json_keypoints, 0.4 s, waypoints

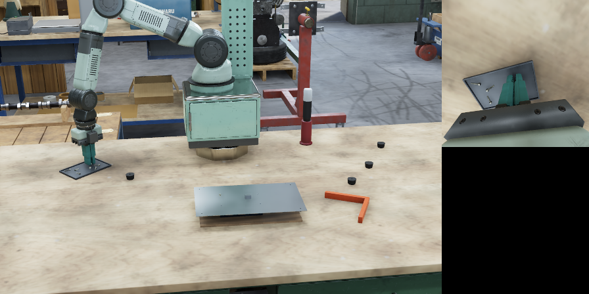R 66 -466 19, 0 0 -100, -60 80 0, 6. Camera 2013 -197 838, -92 9 -38, 10 99 -2
{"arm": {"points": [65.9, -466.3, 138.7, 73.9, -476.5, 18.7, 58.3, -455.7, 18.7]}}

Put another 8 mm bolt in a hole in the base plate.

{"arm": {"points": [65.8, -466.3, 136.5, 75.6, -478.8, 16.5, 56.4, -453.2, 16.5]}}
